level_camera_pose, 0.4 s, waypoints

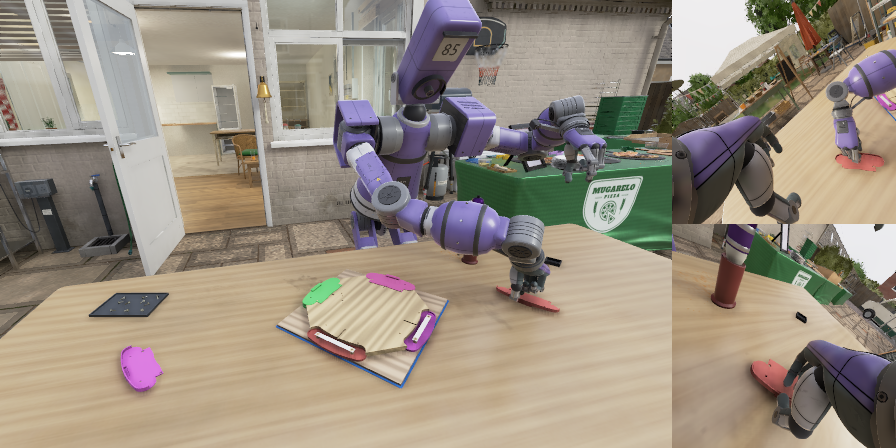R 438 454 636, -1 100 -2, 78 2 62, 4, tips 18 33 107, 18 61 107, 7 43 74, -10 40 66. L 611 193 767, -4 97 -25, 12 26 96, 41, tips 15 -8 118, 15 -86 119, 6 -43 74, -10 -40 66. Base. Camera 464, -1 36 93, 100 3 0
R610613409499600498578502562004t500500500i500500500m500500500r500500500 L653548442496597475512526596041t500500500i500500500m500500500r500500500 B500500500

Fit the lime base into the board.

R609616409498600498579503561004i501500500 L653548442497597475511526596041m500499499
